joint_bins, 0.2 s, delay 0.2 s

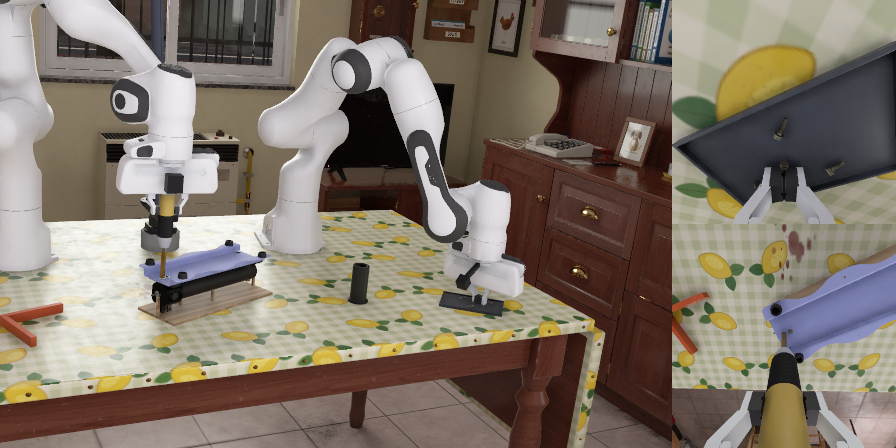R joints 61 -6 -29 140 -4 47 34, 461 -116 236, -1 -2 -100, -1 100 -2, 31. L joints -3 39 -22 120 27 26 70, 557 631 16, -2 4 -100, -90 -43 0, 2. Camera 2086 -572 699, -85 44 -27, 44 89 9

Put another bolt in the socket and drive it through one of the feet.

128 128 128 128 128 128 128 0 128 128 128 128 128 128 128 11
